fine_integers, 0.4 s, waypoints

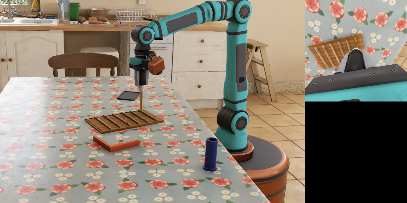R 635 -119 912, 1 1 -100, -99 17 0, 36. Base. Camera 1828 1266 1395, -64 -70 -30, -74 67 3
63452,-11877,91236,-20144,23941,72,3599,0,0,0

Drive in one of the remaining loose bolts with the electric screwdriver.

63339,-11950,90801,-20251,24077,58,2602,5,5,1
